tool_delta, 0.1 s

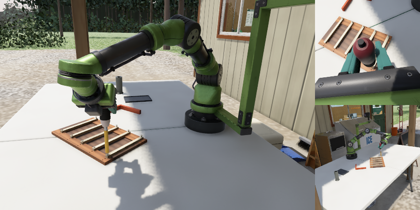R -142 218 593, 6 61 79, 100 -3 -6, 35. Camera 382, 1 33 94, 100 -2 0

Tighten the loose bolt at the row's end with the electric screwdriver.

R500500500500500500490
